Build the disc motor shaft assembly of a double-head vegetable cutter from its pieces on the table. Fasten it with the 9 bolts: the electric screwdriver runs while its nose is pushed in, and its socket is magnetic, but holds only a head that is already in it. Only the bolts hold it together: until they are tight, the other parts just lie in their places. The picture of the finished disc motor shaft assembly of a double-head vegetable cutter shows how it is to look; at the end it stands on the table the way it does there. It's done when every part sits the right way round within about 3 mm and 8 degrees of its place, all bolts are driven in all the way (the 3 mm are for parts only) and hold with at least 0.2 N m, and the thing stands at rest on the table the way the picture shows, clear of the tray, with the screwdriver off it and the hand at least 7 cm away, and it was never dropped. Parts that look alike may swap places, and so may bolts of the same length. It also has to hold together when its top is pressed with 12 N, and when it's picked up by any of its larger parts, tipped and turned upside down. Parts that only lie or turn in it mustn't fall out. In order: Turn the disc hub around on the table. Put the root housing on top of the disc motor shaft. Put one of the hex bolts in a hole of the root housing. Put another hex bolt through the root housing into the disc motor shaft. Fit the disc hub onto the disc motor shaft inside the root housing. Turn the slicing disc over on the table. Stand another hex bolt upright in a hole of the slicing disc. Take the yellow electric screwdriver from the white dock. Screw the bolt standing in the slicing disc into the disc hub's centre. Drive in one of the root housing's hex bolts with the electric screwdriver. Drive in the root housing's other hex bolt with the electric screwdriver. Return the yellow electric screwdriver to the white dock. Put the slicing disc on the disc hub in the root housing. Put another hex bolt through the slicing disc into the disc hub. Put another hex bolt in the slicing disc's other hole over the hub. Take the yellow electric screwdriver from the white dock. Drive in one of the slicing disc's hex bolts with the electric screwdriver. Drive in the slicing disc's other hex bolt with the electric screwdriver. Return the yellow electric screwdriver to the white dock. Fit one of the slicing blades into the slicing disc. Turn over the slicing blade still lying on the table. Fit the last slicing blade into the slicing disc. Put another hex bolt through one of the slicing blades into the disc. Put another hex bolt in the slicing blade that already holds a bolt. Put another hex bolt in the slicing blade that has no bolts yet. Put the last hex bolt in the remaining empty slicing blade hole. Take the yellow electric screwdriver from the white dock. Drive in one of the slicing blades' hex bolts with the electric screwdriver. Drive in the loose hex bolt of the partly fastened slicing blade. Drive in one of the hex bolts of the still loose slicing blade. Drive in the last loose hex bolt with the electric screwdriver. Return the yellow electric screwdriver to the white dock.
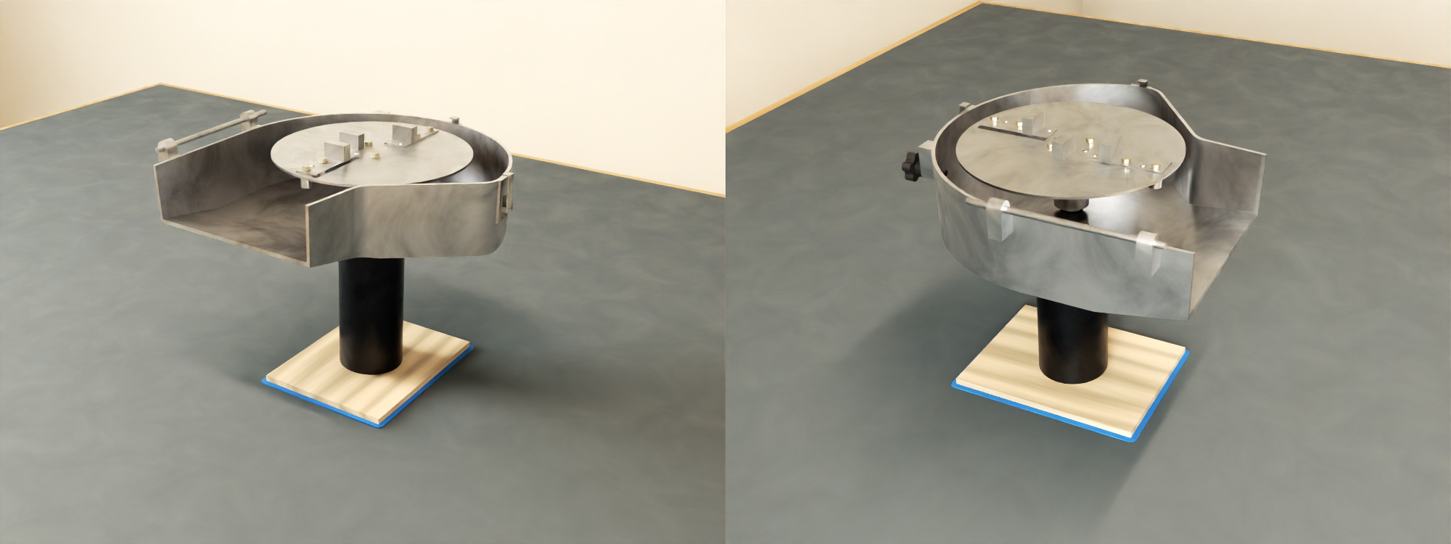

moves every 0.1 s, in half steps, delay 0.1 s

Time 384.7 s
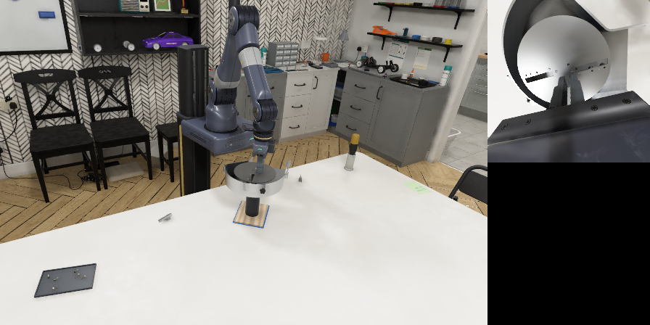C528 R518646512500600501521499598014e497523561

hold
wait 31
R498492500
R498476502
R496464499
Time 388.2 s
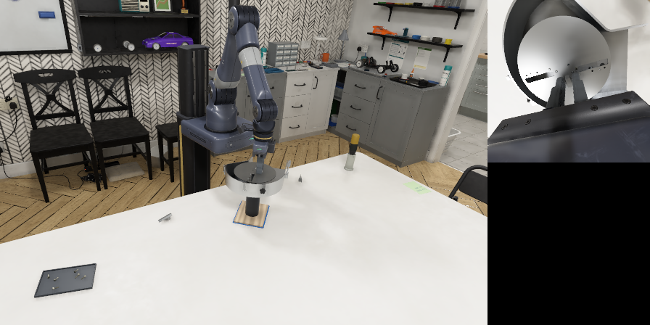C528 R518645512499600501521499598017e497523562

R484464491498496502500
R465474479497494507500
R440486462498492509500
R423494448496490511500
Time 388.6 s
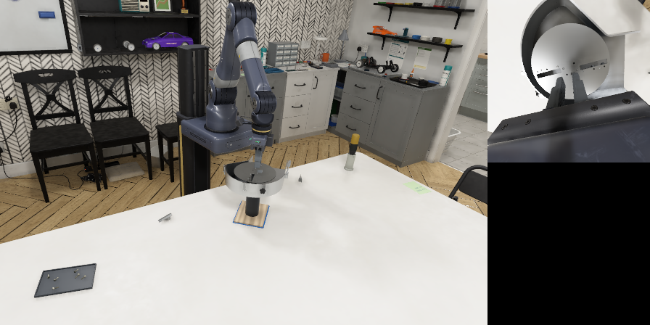C528 R514638509497600500518501598017e494520565

R413504442495486513500
R409510441493484516500
R407512441494482518500
R406512439492482518500
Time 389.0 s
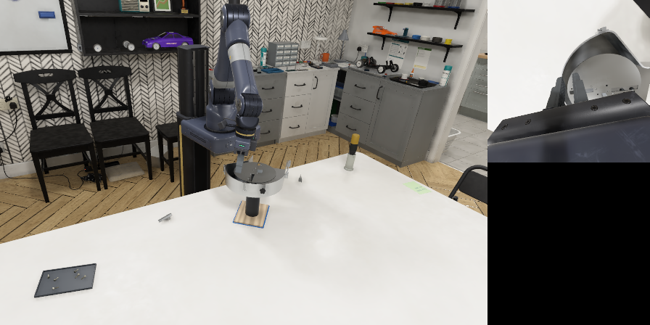C528 R496639497488599496508505600017e489522559

R406516439490480519500
R404518438490478521500
R409516441491478523500
R411518442491478523500
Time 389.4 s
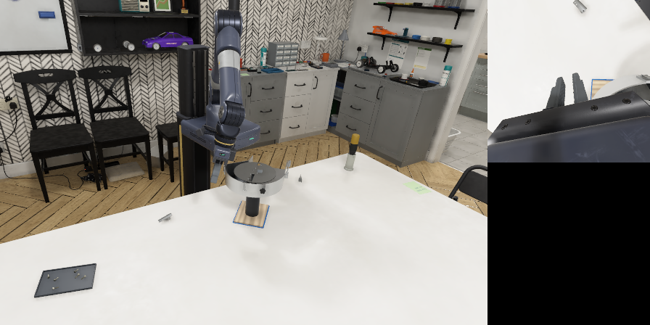C528 R476642483476596488492511599017e483527551

R410520438489476525500
R412520436489476525500
R410522436489474525500
R408522437489474523500
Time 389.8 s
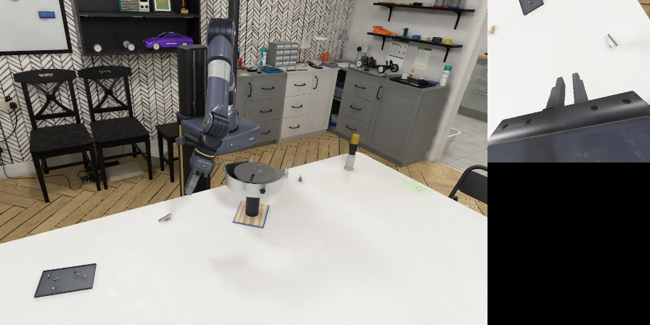C528 R456647470463590476473514595017e477534543

R410522438489474523500
R413524440489476525500
R413526442489476525500
R413526444489476523500
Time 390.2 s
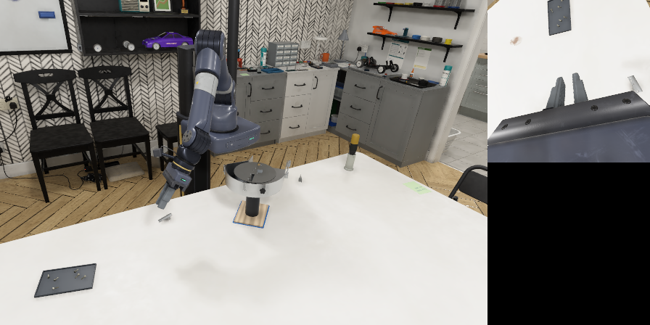C528 R437652456453580462453514587017e469543536

R413528444489476523500
R413532442490476521500
R417532443490478521500
R422532444490480521500
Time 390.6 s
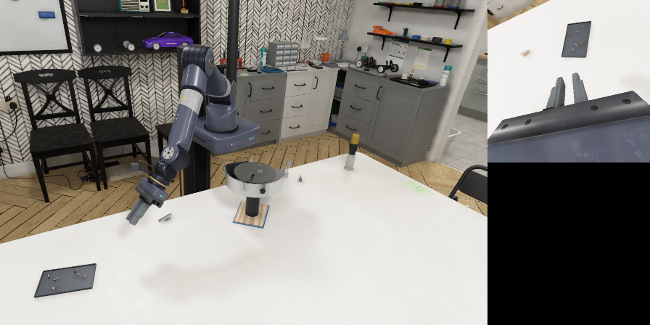C528 R417658444449569449437510577017e459555529

R422540444492480518500
R422546444491480516500
R427554447491482516500
R436560453493484514500
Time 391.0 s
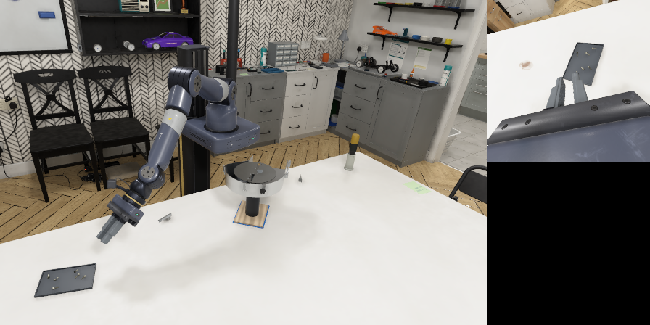C528 R400667432448559438425505566017e449573525

R454568461494488512500
R471570472494490510500
R488564484495492507500
R497546495
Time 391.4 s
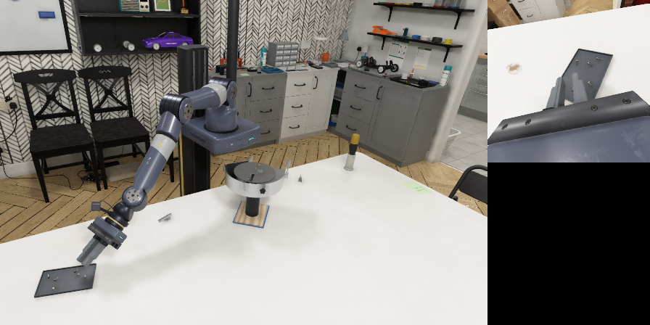C528 R389682423449552431419500559017e442596523

R504522499
hold
R502498500
hold
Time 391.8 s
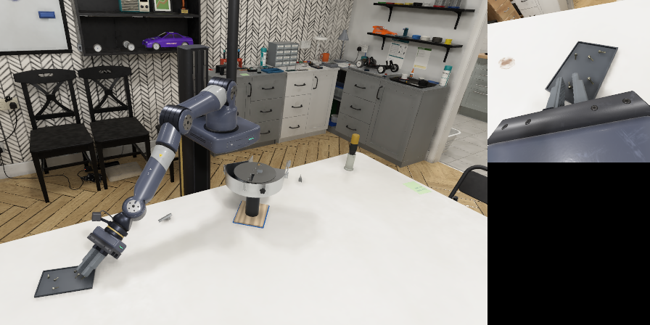C528 R388688423450550429418499558017e442604523

hold
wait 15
R502498502500500500496
R505500503500498500500
R507504503
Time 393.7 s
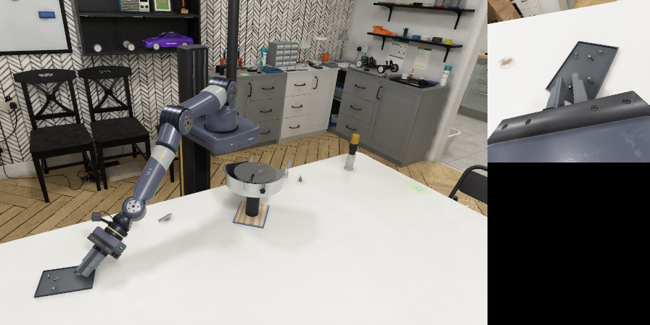C528 R388688422450550429418499557016e442604523

R504506501
R502506500
R500506502
R500504502
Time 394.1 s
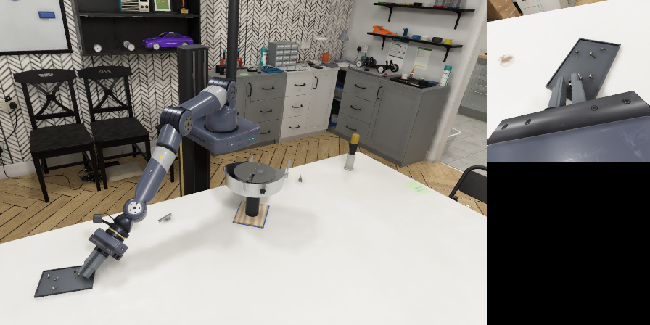C528 R389690422451550429418499557013e442605523

hold
R500500502
R500502502
R502504502
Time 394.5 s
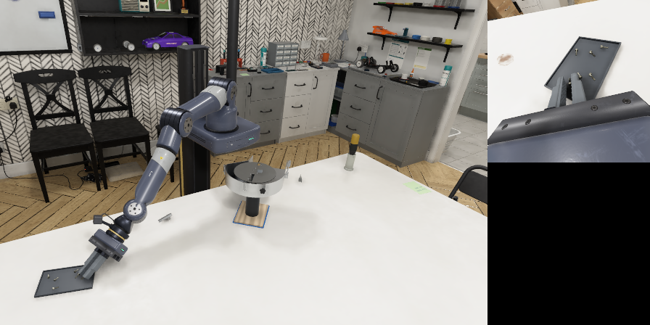C528 R389691422451550429418499557013e442606523

R500498502
hold
hold
R502498502
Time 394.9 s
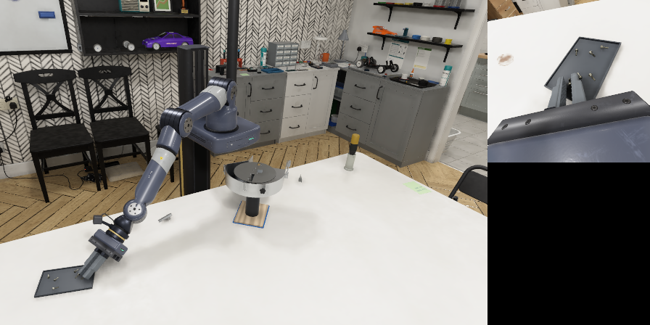C528 R389691422451550429418499557013e442606523

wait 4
R500498502500500500488
hold
hold
hold
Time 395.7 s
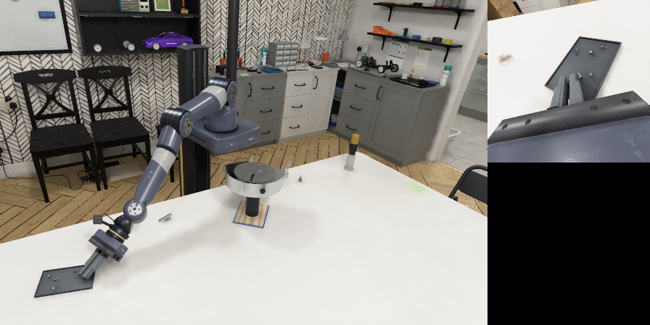C528 R389691422451550429418499557006e442606523

hold
hold
hold
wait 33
R501488504
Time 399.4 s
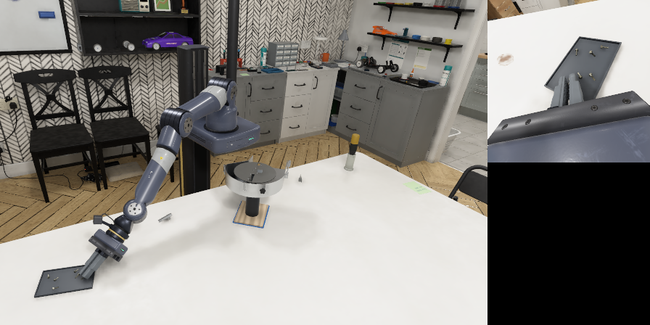C528 R389691422451550429418499557006e442606523

R501468504
R508444506503500497500
R520428516509500494500
R535420527512500491500
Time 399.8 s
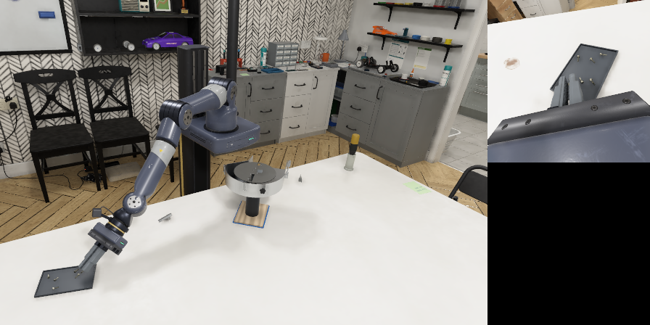C528 R390683423451552430418499557006e442599523

R550424538514500489500
R564432547516500488500
R573444549518500488500
R575452551519500485500
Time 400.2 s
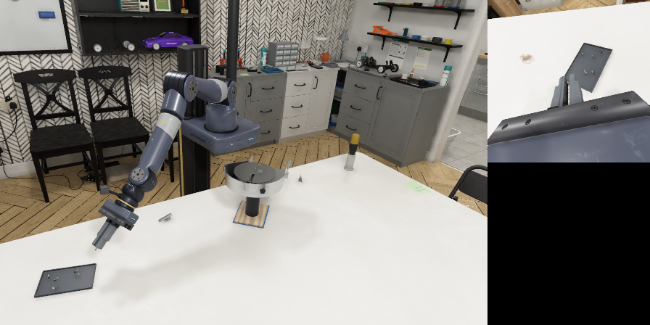C528 R401667431456563436418500557006e446574525

R575462553521500485500
R578464554521500485500
R583466557523500483500
R585466561525502482500
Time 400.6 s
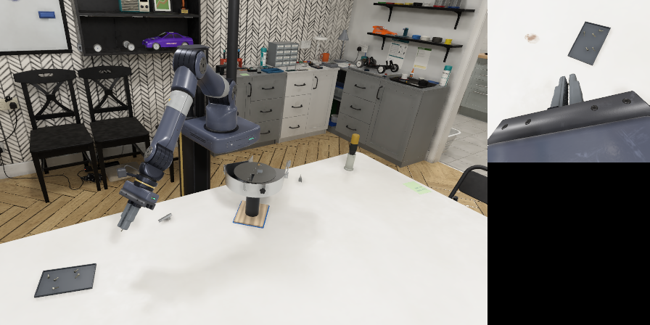C528 R417658442463575446418500557006e454556530

R592468561526500480500
R591472559528500479500
R589472560528500479500
R594470563528500479500
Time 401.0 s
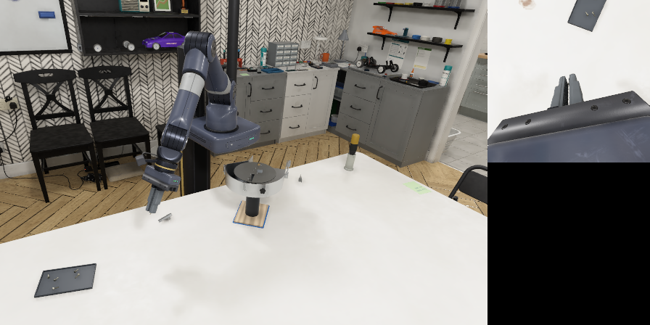C528 R436652454474589462418501558006e462543537

R592472563528500479500
R594472563528502479500
R597474564528502477500
R595476565528500479500
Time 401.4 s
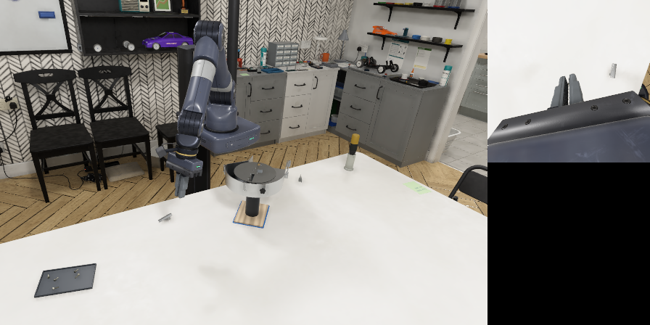C528 R456646468488597481419501559006e469535543

R593476565526500480500
R595474565526500480500
R593474565526500480500
R593476565525500482500
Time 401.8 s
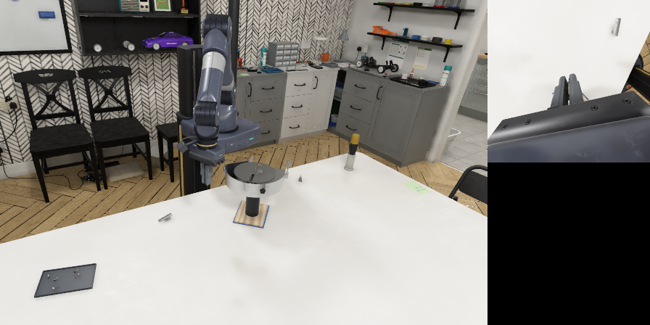C528 R476640481502600500419502559006e475530548

R593478567523500483500
R593482567521500483500
R592486563519500485500
R589490560518500488500
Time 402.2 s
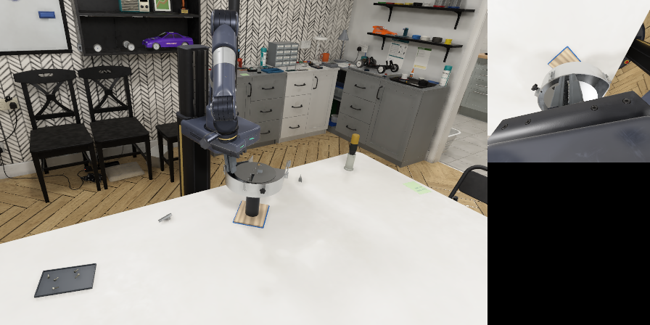C528 R496636495514598515420502559006e481526552

R583496557516502488500
R568504548512502489500
R548516532508500492500
R529526518
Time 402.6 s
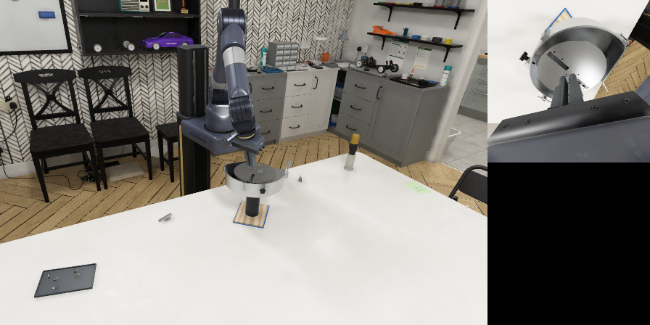C528 R512636506521595525420502560006e487525554

R512532508
R503528503502500500500
R498516500
hold
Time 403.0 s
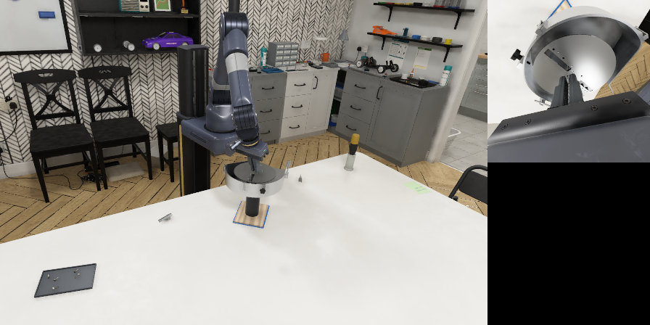C528 R515643508522594527420501560006e489528551

hold
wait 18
R500500502
R504504501
R504506501
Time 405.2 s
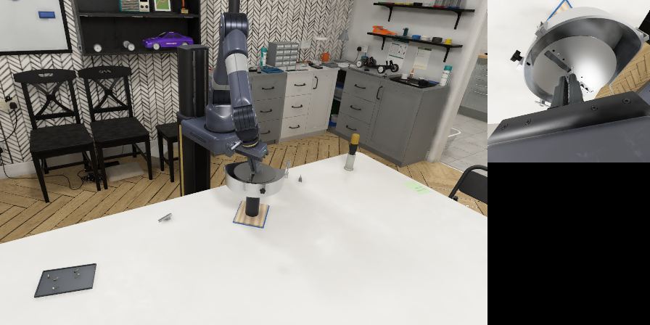C528 R515643508522594527420501560006e489528551

R504504499
hold
R500500502
hold
hold
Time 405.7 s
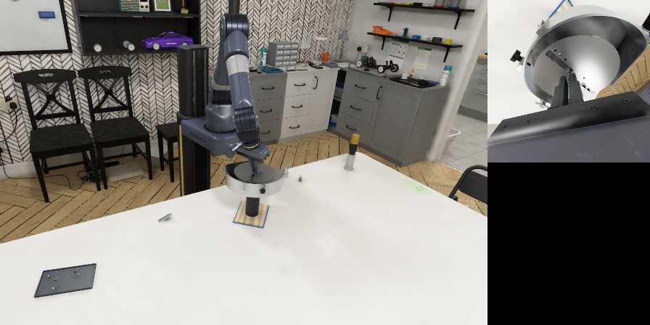C528 R515644508522594527420501560006e489529550

R500498500
hold
R500500500
hold
R500500500
R500502502
R500502502
R500504502
R500506502
R500500502
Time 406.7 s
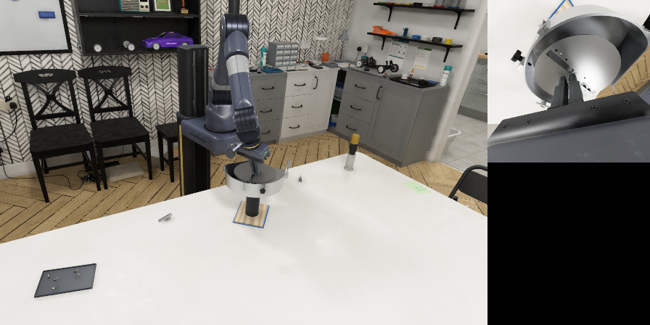C528 R516644507522594527420501560006e490529550

hold
hold
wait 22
R496498501
R495498503
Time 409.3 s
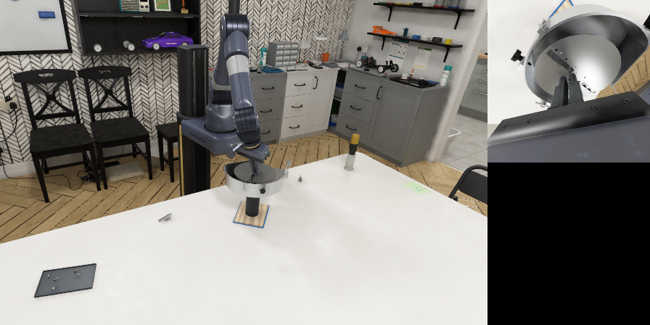C528 R516644508522594527420501560006e490529550

hold
R498500500
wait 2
R500500500
hold
R500500502
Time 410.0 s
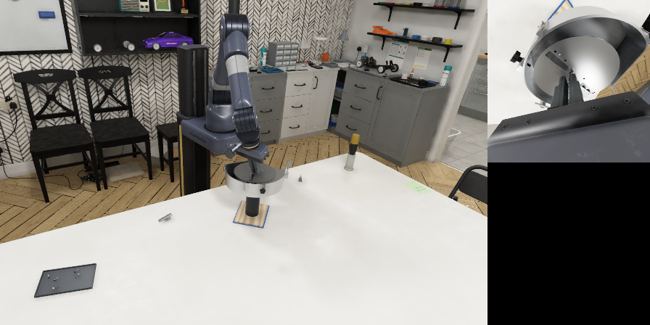C528 R515644508522594527420501560006e489529550

hold
hold
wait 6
R500502500
R498504500
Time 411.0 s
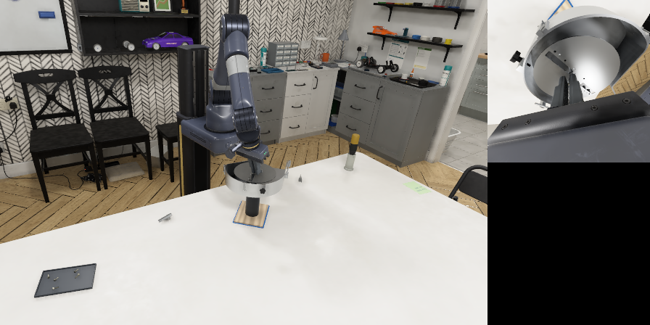C528 R515644508522594527420501560006e489529550

R498504502
hold
hold
hold
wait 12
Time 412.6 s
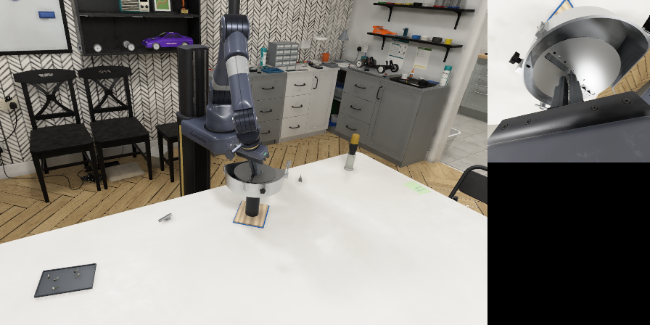C528 R515645508522594527420501560006e490530550

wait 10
R500498500500500500514
R500498500500500500503
hold
hold
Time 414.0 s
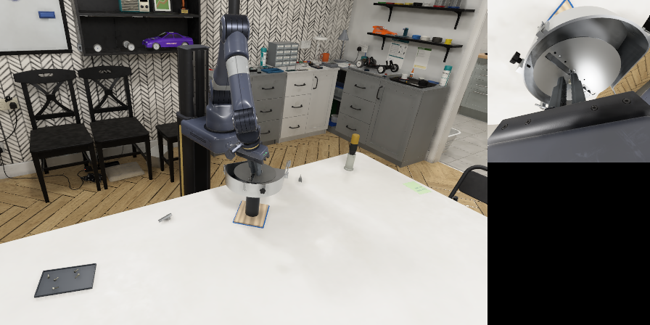C528 R515645508522594527420501560008e490530549

hold
hold
hold
R498498502500500500505
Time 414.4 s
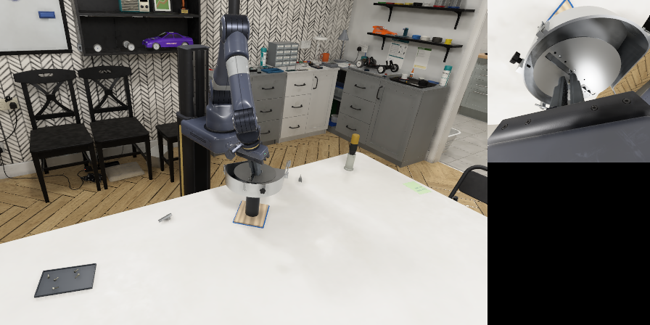C528 R515645508522594527420501560008e490530549

hold
hold
R500500500500500500497
hold
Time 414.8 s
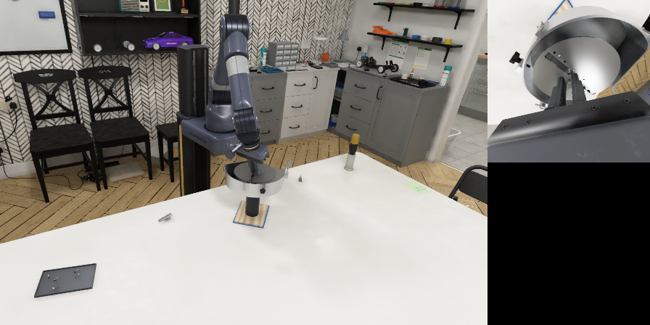C528 R515645508522594527420501560013e490529550

hold
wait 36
R498492502
R498476500
R500462502
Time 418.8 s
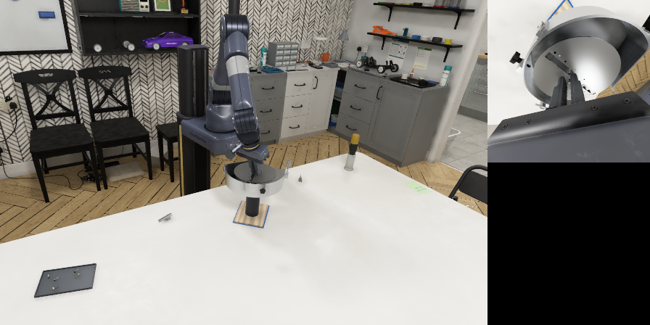C528 R515645508522594527420501560010e490529550

R507456505
R517462511
R524478517
R532492524
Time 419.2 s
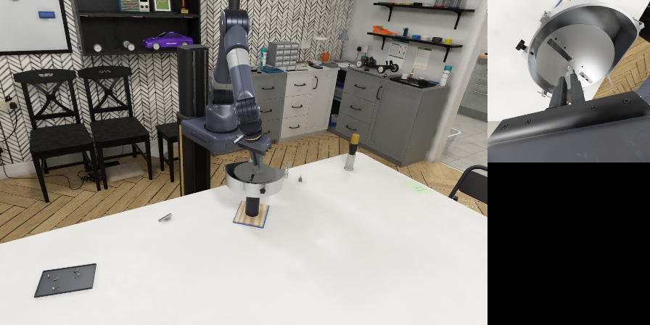C528 R517636508522594527420501560010e489526555

R539500526
R536496523
R522484518
R508478508
